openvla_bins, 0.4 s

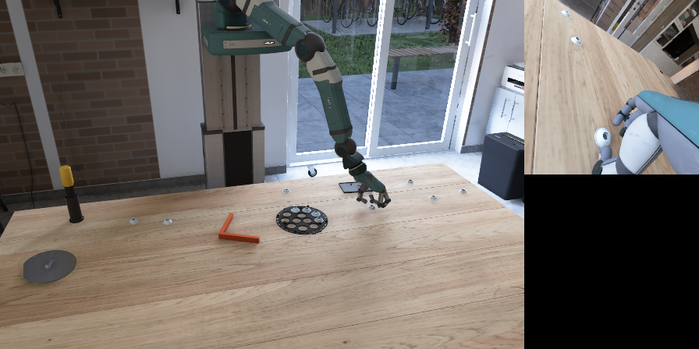R 391 114 1544, 0 89 45, 83 25 -50, 23, tips 16 20 107, 17 74 108, 7 44 74. Base. Camera 803, -1 -89 -45

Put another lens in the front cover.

129 133 131 128 128 128 61 128 128 128 128 128 128 128 128 128 128 128 128
